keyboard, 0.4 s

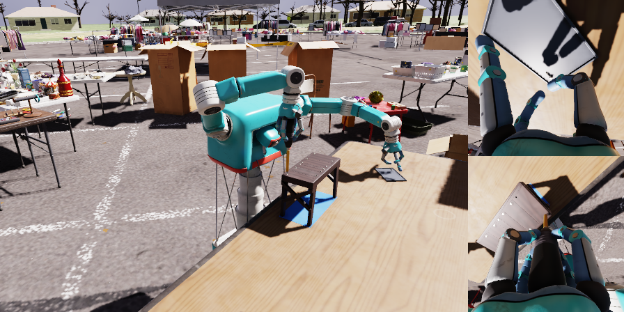R 189 384 1112, -1 100 -1, -81 -1 59, 28, tips 0 -20 122, 21 0 123, 0 21 122, -20 0 122. L 794 681 1515, 19 98 -1, -98 19 4, 10, tips 0 12 111, 90 0 114, 0 -12 111, -96 0 109. Base. Camera 722, -1 38 93, 100 2 0

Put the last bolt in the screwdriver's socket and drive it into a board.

R> f4 x15 ring 0 0 1
